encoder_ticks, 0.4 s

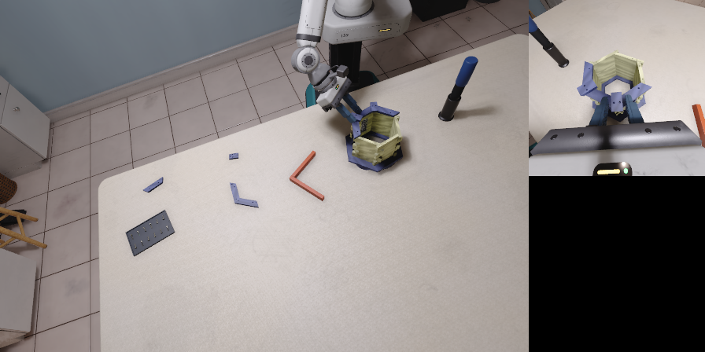R joints 21 39 98 59 54 -122, 663 -65 148, 35 61 -71, 87 -50 0, 30. Torso joints 455. Base. Camera 1335 -187 937, -51 -16 -85, -3 98 -17
2285,2494,3159,2723,2658,656,30,455,0,0,2048

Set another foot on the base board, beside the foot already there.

2284,2489,3160,2720,2658,660,31,455,0,0,2048
